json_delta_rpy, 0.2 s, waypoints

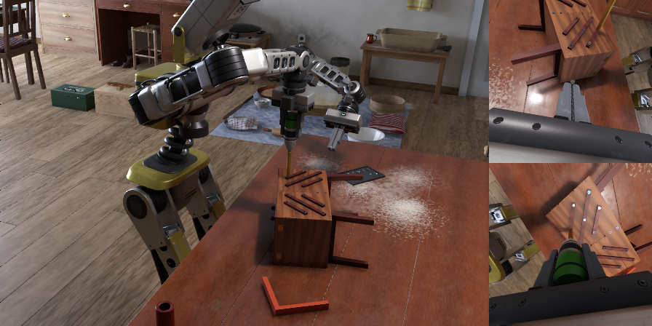R 347 34 296, 0 -1 -100, 100 0 0, 37. L 400 237 191, 0 -75 -66, -100 0 0, 2. Base. Camera 987 -1352 885, -45 79 -41, 86 50 2

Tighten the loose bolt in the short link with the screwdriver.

{"right": {"position": {"x": 0.1, "y": 0.3, "z": -4.9}, "rotation": {"roll": 0.2, "pitch": -0.1, "yaw": 0.0}, "grip": 0.00}, "left": {"position": {"x": -0.1, "y": -3.4, "z": -0.1}, "rotation": {"roll": 0.1, "pitch": 0.1, "yaw": 0.0}, "grip": 0.00}}
